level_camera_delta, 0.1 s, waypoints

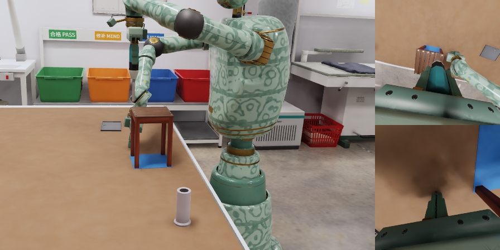R -210 574 1615, -17 98 -5, 26 0 -97, 2. L -186 204 1494, 0 100 0, -22 0 97, 34. Base. Camera 588, 1 28 96, 100 -5 0

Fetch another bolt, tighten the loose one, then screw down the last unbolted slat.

R500500500500499500499 L500499500500501500466 B500500500
